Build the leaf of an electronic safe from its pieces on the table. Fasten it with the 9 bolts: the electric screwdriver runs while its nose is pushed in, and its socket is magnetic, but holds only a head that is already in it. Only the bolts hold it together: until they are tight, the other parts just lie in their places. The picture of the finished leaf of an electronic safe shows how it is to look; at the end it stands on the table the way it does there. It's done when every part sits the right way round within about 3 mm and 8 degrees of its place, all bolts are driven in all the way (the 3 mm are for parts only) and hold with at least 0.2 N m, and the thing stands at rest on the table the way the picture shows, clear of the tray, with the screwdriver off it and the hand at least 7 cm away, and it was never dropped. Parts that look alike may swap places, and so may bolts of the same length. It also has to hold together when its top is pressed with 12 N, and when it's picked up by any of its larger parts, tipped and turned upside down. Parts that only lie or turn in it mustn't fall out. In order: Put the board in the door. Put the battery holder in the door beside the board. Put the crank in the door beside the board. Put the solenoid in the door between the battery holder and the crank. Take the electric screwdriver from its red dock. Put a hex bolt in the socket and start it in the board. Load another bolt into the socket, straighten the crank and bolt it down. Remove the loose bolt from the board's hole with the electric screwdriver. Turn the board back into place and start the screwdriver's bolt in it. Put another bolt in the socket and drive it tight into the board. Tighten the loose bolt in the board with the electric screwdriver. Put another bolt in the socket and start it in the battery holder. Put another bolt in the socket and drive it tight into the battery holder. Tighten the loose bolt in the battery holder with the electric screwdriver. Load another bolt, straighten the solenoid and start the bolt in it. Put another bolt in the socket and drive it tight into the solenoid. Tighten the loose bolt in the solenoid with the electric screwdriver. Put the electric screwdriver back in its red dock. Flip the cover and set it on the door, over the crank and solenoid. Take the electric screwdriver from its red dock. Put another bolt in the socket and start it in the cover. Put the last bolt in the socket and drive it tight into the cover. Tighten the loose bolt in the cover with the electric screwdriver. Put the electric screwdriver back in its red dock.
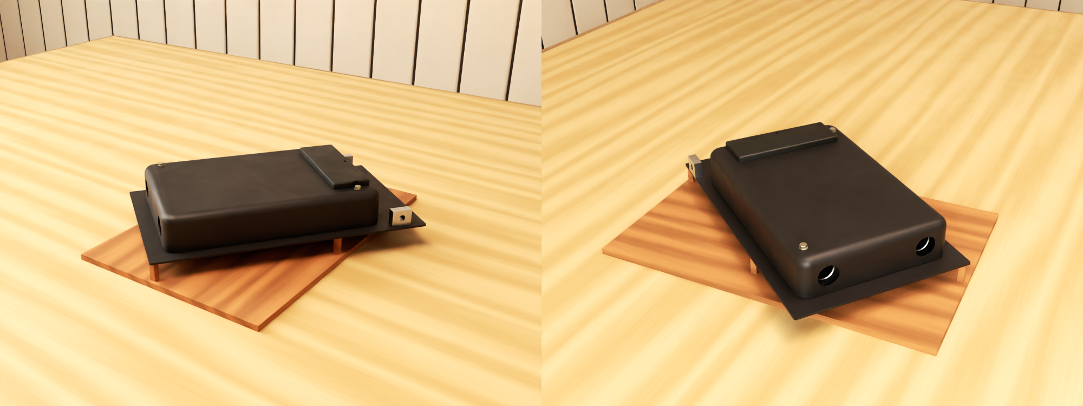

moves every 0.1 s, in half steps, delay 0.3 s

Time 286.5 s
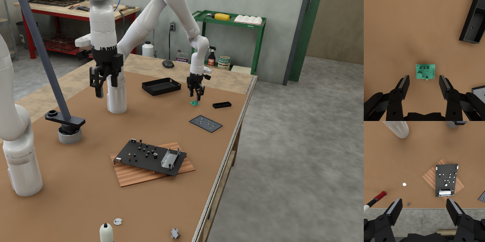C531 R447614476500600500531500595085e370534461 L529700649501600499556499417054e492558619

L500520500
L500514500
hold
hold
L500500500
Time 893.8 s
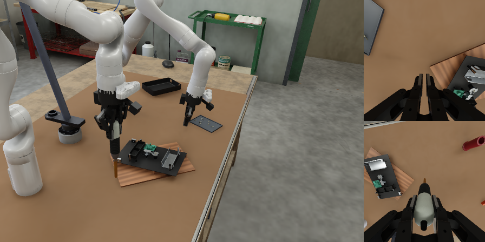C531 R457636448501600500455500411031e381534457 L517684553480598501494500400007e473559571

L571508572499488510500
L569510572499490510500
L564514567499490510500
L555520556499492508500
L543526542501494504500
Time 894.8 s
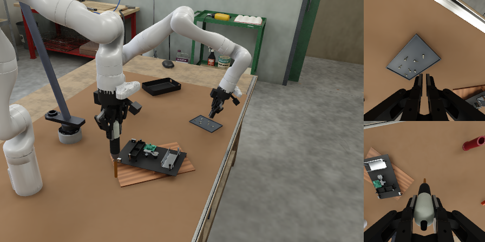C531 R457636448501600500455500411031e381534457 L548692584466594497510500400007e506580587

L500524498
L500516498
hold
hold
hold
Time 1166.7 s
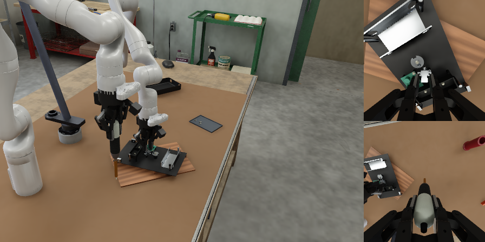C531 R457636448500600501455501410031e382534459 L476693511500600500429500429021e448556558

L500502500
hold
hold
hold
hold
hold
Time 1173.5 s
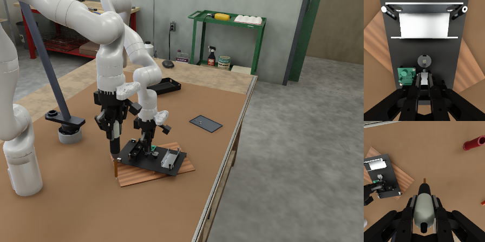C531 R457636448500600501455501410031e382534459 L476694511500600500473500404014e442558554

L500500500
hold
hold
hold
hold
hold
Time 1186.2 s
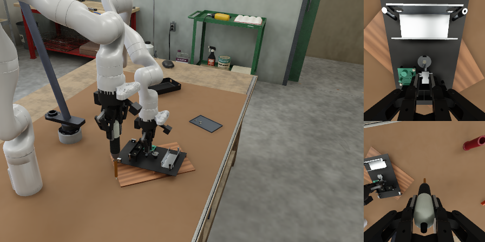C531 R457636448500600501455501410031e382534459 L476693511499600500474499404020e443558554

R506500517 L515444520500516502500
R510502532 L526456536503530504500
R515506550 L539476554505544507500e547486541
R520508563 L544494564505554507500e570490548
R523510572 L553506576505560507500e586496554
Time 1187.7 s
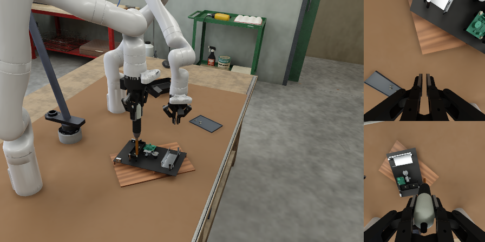C531 R469641489501600501455501411031e396537465 L505682551498599517401500488008e477553590

R523512572 L556510576508562497500
R520518563 L559510574509564495500
R514524546500500498500 L560510577509564495500
R510526530 L558508578507564493500
R506526515 L556508578505564493500
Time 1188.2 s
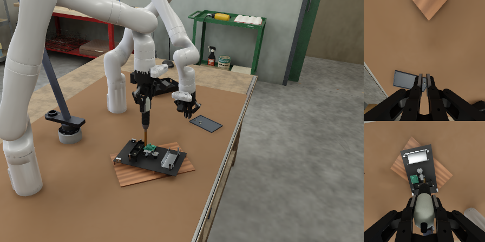C531 R475644508501600500455501411031e407540472 L520685571511597522409500542008e481553599

R501522504 L553512572505560493500
R500514500 L544518560505552493500
R500508500 L532524545503538494500
L518532529501524496500
R500502500 L508540513
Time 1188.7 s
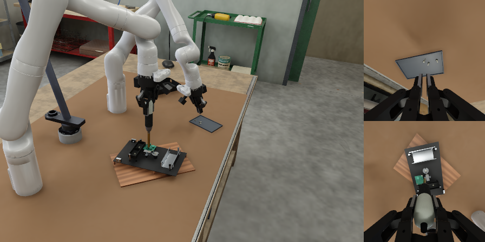C531 R477651513502600501455501411031e412543476 L534688590527595517446500584008e482551613

L502540502
L498538498
L498530500
L498522500
L500512500
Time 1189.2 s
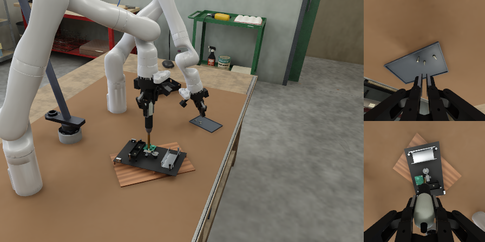C531 R477652513502600501455502411031e412543476 L538698595531594513459501591008e486554614

hold
hold
L500500500
hold
hold
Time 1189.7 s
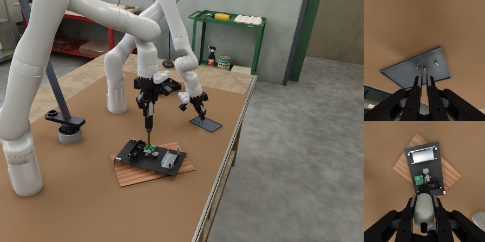C531 R477652513502600501455502411031e412543476 L537702595532594514459501591008e489556611

hold
hold
hold
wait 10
R500500500
R498502498
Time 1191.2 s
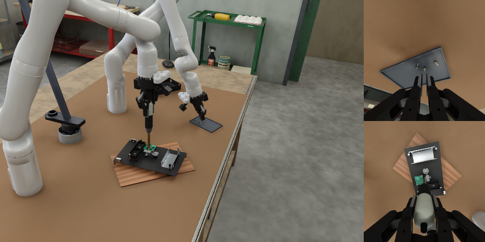C531 R477652513502600501455502411031e412543476 L537702595532594514459501591008e489556611

R499504496
R499504496
R500502498
R500502500
R500502500
R500502502
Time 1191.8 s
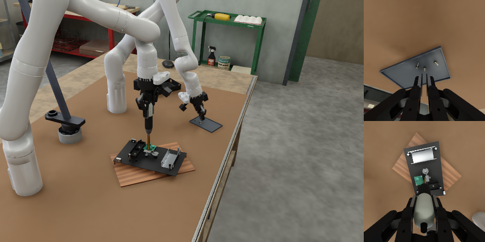C531 R477653513502600501455502411031e412543476 L537702595532594514459501591008e489556611

R500502502
R501504504
R500504502
R500502502
R500502500
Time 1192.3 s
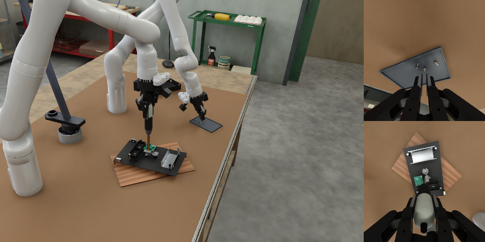C531 R477654513502600500455501411031e413543476 L537702595532594514459501591008e489556611

R500502500
R500504500
hold
R500498500
hold
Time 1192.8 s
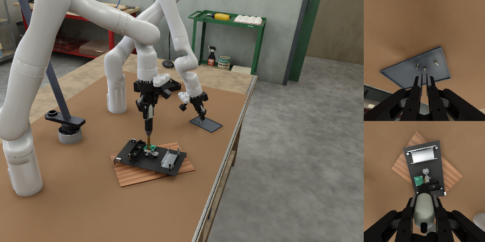C531 R477655513502600501455502411031e413543476 L537702595532594514459501591008e489556611

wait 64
R500500500
R500504500
R500506500
R500508500
R500510500
hold
hold
R500508500
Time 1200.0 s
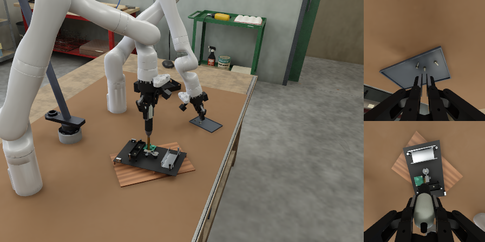C531 R477656513502600500455501411031e413543476 L537702595532594514459501591008e489556611

hold
R500510500
hold
hold
hold
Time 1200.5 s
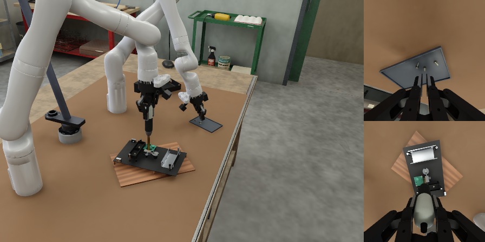C531 R477656513502600500455501411031e414544476 L537702595532594514459501591008e489556611

R498510500
hold
hold
hold
hold
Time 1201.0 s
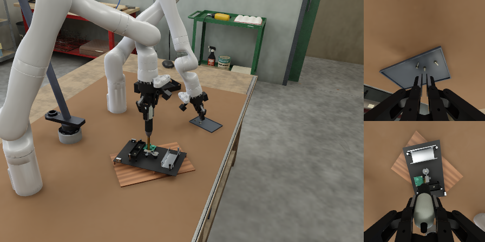C531 R477656513502600500455501411031e414544476 L537702595532594514459501591008e489556611

hold
hold
R500506498
R500502498
hold
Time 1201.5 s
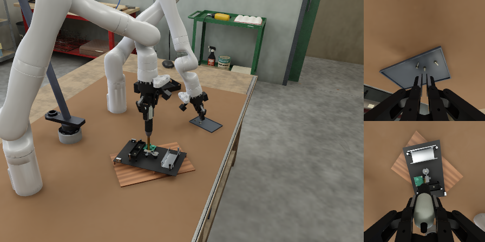C531 R477656513502600500455501411031e414544476 L537702595532594514459501591008e489556611

R498502500
R500502500
hold
hold
hold
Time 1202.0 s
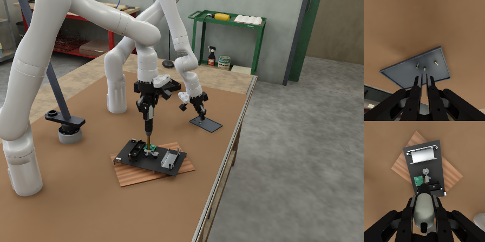C531 R477656513502600501455501411031e414543476 L537702595532594514459501591008e489556611

hold
hold
hold
hold
hold
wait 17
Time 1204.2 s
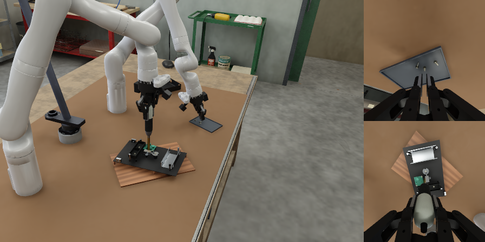C531 R477656513502600501455501411031e414543476 L537702595532594514459501591008e489556611

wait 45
L502504502
L504508503500502500500
L502512502
L502512502
L500510502
L500506500
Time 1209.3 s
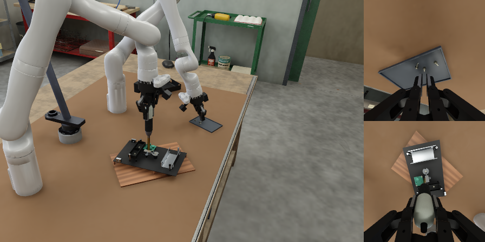C531 R477656513502600501455501411031e414543476 L538703596532594513460501592008e490557611

L498504498
L500504498
L500504500
L500504500
L498506500
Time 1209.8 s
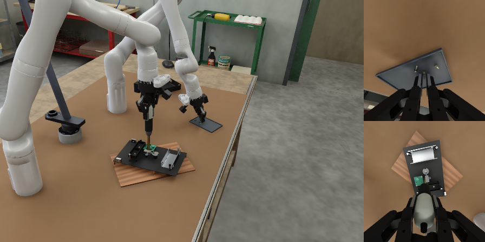C531 R477656513502600501455501411031e414543476 L538705596532594513460501592008e491558609

R500498500 L500500500
hold
hold
hold
L500500500
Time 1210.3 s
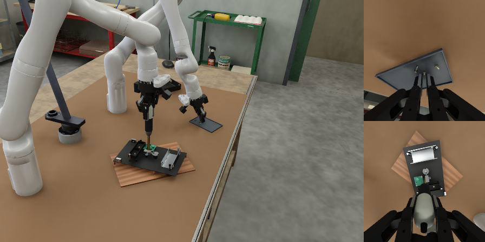C531 R477656513502600501455501411031e414543476 L538705596532594513460501592008e491558609

hold
hold
hold
L500500500500500500492
hold
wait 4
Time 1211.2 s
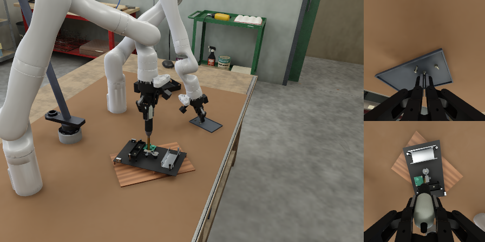C531 R477656513502600501455501411031e414543476 L538705596532594513460501592002e491558609

hold
hold
hold
hold
hold
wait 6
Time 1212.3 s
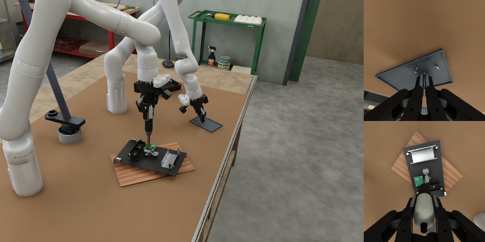C531 R477656513502600501455501411031e414543476 L538705596532594513460501592002e491558609

R500496500 L500496500
R500494500 L500492500
R500484500 L500478500
R500472502 L500464500
R503456508 L497450494497500504500e477478553
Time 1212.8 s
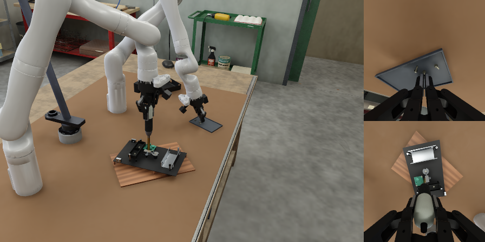C531 R477656513502600501455501411031e414543476 L538705596532594513460501592002e491558609

R504452519 L489448489495500509500e482484574
R508446533 L481452477492498517500e491494582
R510446544 L474462468487498524500
R515446552 L465472459484498530500
R518446563 L460480450479496536500
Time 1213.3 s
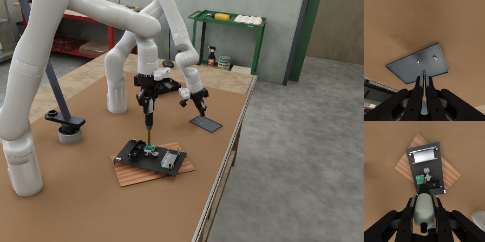C531 R477648515502600501455502411031e412543476 L537695594530595512460501592002e486554619

R518450565 L455484444477496539500
R514462558 L453486441476496543500
R512476544 L454484439478496543500
R510494528 L454484439478496543500
R506506515 L454482439476496543500
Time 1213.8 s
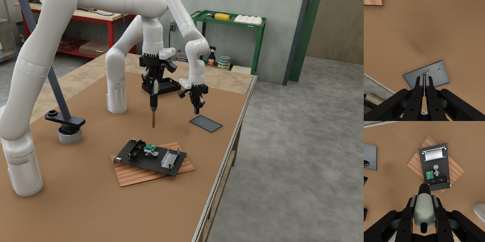C531 R481634529502600500455501411031e416546483 L528687584505600497457504590002e489557635

R503510506 L454482439478496543500
R499508504 L454482439478496543500
R500506500 L451482441478498543500
L453482443480498544500
R500500498 L453482441480498544500
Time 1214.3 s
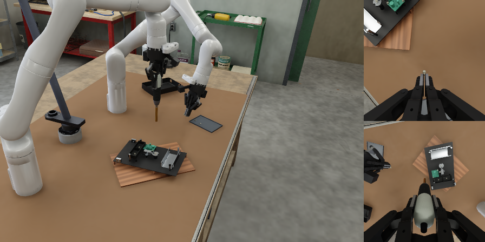C531 R483633536502600500455501411031e419549487 L516682568469592477452505587002e501571643

L453482441480498544500
L453486445482498542500
L452494449485498534500
L450506453489500525500
L451516461492500515500
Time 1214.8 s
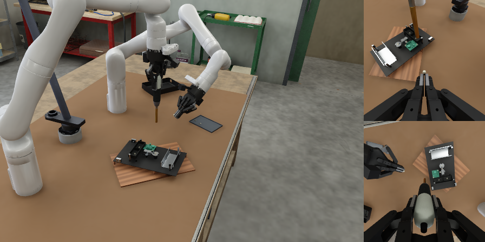C531 R483634536502600501455502411031e419549487 L504677553439569461448502586002e514590645

L454524470
L463526477500498502500
L472520482
L481514489
L491508495
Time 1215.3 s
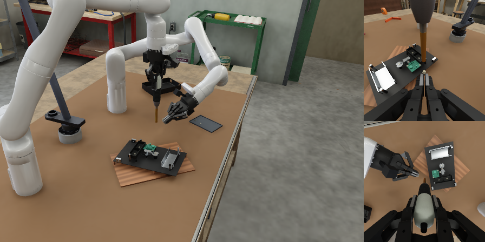C531 R483634536502600501455502411031e419548487 L492679542427552456448500585002e521603642

hold
L500500500
hold
hold
hold
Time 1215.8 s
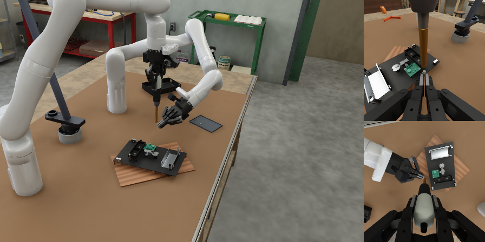C531 R483634536502600501455502411031e419549487 L487682539427552455447499585002e521604640

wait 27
R502502502
R505504505
R507506505
R505504505
R504504503
R502502502
R500502500
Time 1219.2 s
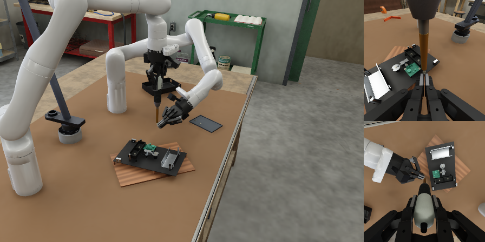C531 R484635537502600501455501411031e420549488 L488682539427552455447499585002e521604640

R500502500
R500502498
R500502498
R500502500
R500498500 L500498500
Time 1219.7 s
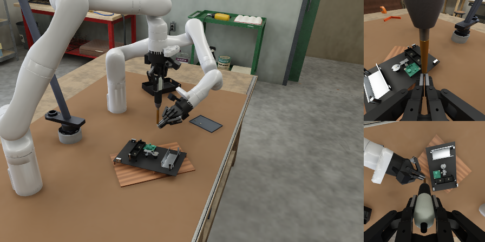C531 R484636537502600501455502411031e421550488 L488682539427552455447499585002e521604640

hold
hold
L500500500
hold
hold
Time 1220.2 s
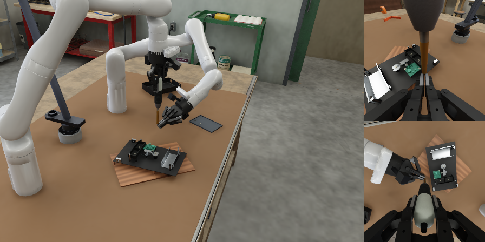C531 R484636537502600501455502411031e421550488 L488682539427552455447499585002e521604640

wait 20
L500500500500500500514
L500500500500500500505
hold
hold
hold
hold
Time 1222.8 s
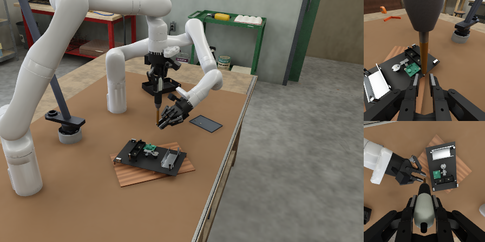C531 R484636537502600501455502411031e421550488 L488682539427552455447500585011e521604640

hold
hold
hold
hold
hold
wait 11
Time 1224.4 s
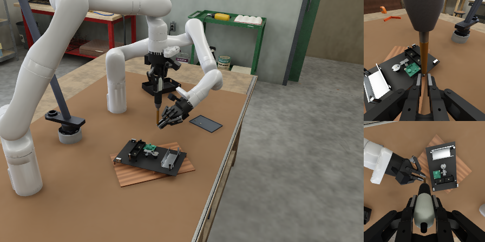C531 R484636537502600501455502411031e421550488 L488682539427552455447499585011e521604640

hold
hold
hold
hold
hold
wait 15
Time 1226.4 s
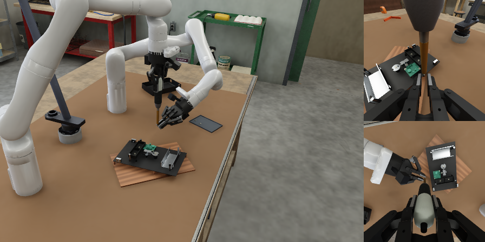C531 R484636537502600501455502411031e421550488 L488682539427552455447499585011e521604640

hold
hold
hold
hold
hold
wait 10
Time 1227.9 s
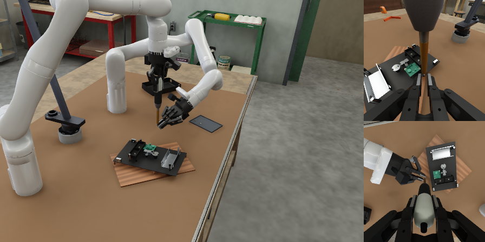C531 R484636537502600501455502411031e421550488 L488682539427552455447499585011e521604640

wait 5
L502498500
R502496500 L506496503
R500492500 L513490508
R500490498 L522484515
R497492492 L529474522503500496500
R494496481 L535468529505500491500
R489504464 L528462536511500481500
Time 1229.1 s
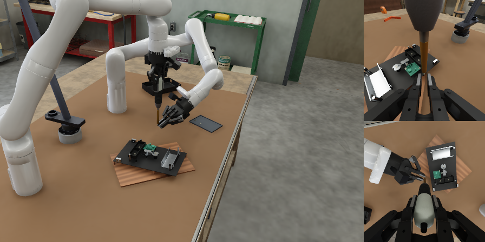C531 R484636537502600501455502411031e421550488 L489681540427552455447499585011e521604641

R485512450 L521464543518500474500
R482518435 L514460544521502466500
R479522429 L510462546523502463500
R477524426 L506460547523500461500
R477522430 L506460547523500461500
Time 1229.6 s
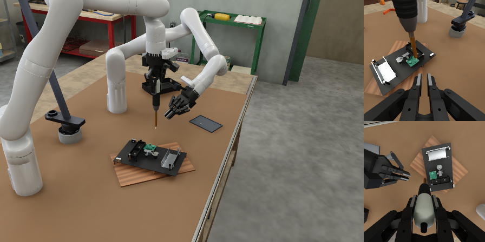C531 R482637530502600501455502411031e417547484 L496673548435564459447500585011e514590644

R480528439 L508460547523500461500
R484532452 L506460547523500461500
R490534468 L508460547523500461500
R494530481 L506458547523502461500
R499522494 L506462543523500465500
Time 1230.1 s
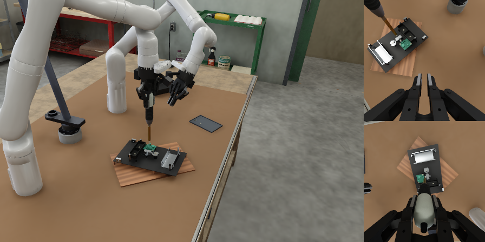C531 R477644512503600501455502411031e409541474 L498663560461589476447500585011e491560641

R498516498 L507466537520500468500
R500508500 L506474529515500476500
R498506500 L502482518510502483500
L501492510
R500502502 L501496504503500496500
